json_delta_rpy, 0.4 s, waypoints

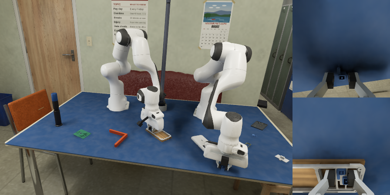R 381 -23 26, 0 0 -100, -69 -73 0, 21. L 651 385 16, 1 0 -100, 24 97 0, 24. Camera 1489 128 681, -92 -16 -36, -18 98 2

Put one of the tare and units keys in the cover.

{"right": {"position": {"x": 0.0, "y": 0.0, "z": 0.1}}, "left": {"grip": 0.22}}
